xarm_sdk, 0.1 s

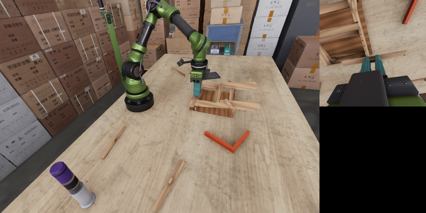R 237 -232 124, 0 0 -100, -74 -67 0, 17. Camera -134 -724 504, 27 76 -60, 91 -40 -10
arm.set_servo_cartesian([236.7, -232.1, 124.2, 179.8, 0.0, -47.9])
arm.set_gripper_position(152)

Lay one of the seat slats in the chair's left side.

arm.set_servo_cartesian([274.8, -195.3, 120.2, 180.1, 0.0, -47.8])
arm.set_gripper_position(3)
